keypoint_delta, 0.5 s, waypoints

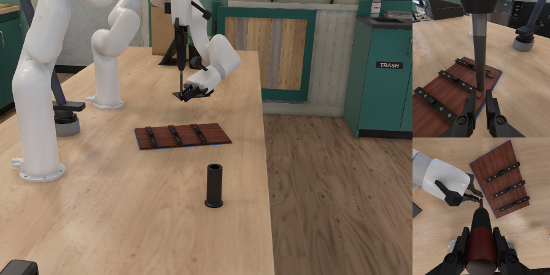R -81 265 1613, 0 100 0, -23 0 -97, 34. L -63 476 1632, -66 36 -66, -70 0 71, 14. Camera 593, 1 37 93, 100 -2 0

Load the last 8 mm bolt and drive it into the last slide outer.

R491497489492500467507500533 L550490549
